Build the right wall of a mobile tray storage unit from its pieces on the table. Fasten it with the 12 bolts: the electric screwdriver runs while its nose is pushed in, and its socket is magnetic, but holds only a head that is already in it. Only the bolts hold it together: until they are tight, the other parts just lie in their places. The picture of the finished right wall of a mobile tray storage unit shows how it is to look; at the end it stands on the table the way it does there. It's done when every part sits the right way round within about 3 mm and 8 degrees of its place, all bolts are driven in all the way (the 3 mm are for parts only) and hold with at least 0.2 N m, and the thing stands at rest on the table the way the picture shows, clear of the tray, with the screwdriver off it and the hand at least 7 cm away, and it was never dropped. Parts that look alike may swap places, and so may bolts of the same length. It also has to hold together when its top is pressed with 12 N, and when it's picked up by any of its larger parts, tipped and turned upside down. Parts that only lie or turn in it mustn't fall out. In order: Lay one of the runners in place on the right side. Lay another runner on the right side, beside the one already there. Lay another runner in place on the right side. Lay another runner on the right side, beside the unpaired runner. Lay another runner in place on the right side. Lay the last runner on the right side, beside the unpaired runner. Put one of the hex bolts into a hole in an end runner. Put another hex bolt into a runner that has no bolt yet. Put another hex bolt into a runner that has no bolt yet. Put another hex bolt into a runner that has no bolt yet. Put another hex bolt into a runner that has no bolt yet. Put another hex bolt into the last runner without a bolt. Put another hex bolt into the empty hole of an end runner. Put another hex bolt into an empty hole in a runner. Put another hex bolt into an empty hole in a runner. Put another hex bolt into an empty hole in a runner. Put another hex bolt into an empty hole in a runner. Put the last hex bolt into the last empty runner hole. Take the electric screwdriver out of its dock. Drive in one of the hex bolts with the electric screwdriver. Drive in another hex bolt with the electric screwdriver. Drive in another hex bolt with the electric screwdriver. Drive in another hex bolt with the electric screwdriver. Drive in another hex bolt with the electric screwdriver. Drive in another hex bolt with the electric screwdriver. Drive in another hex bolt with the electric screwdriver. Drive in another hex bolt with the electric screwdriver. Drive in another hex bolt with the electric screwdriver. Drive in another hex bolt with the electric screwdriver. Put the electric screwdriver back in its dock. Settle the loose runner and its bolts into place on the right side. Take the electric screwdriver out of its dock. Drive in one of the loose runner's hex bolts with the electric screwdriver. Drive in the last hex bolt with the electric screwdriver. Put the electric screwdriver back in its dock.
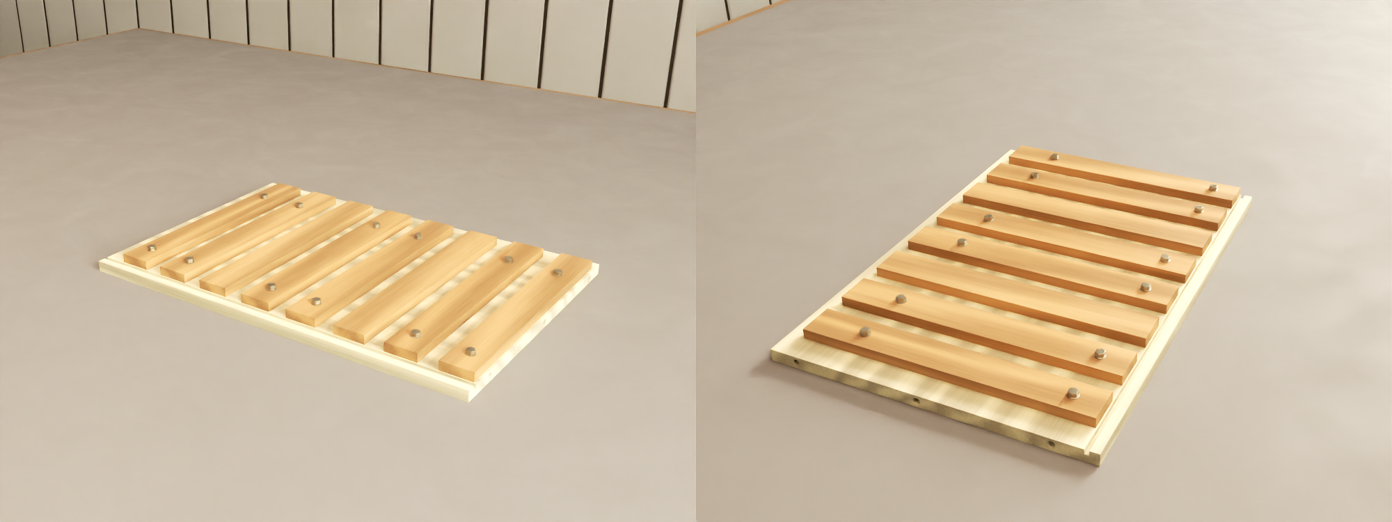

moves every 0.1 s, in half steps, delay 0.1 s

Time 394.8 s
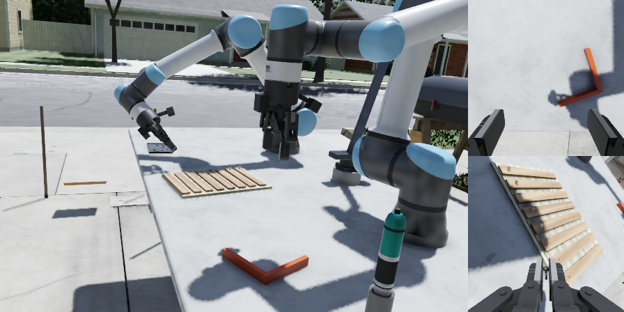C515 R452589589571552453481450415006 L523555463500600500529500404085

R524512438534526452500
R520514445531522455500
R517516455527518462500
R512520468519514475500
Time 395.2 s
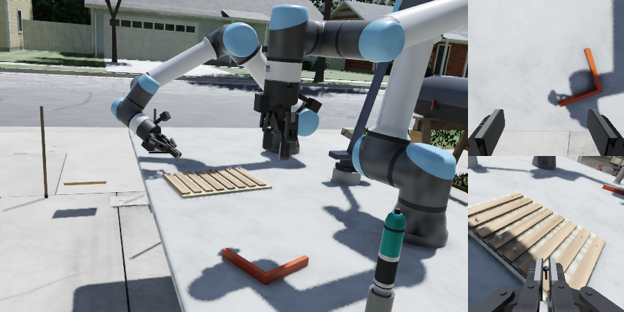C515 R457591576578539451452486413006 L523555463500600500529500404085

R507526483511508487500
R502526494
R501522498
R500516500
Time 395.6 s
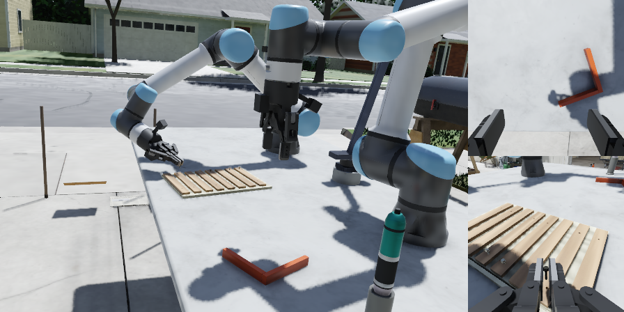C515 R459596571579534449446501416006 L523555463500600500529500404085

R502512501
R500508500
R500506500
hold
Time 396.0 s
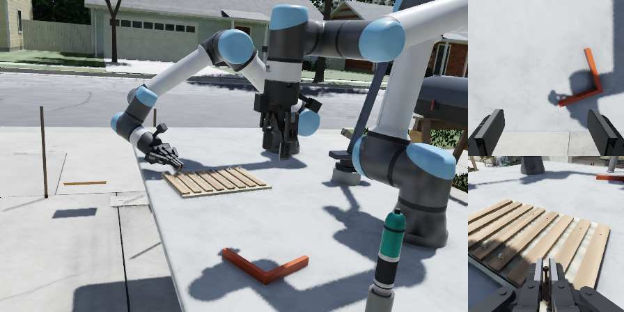C515 R459599571579534449446500416006 L523555463500600500529500404085

hold
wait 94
R498500499502500501500
R498502499
R500506500
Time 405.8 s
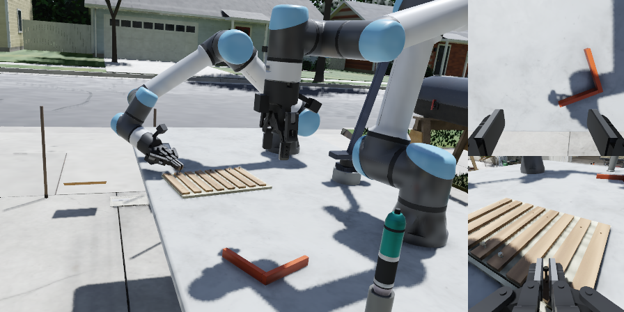C515 R459599571579534449446501416006 L523555463500600500529500404085

R500506500
R500504500
R500502500
R500504500
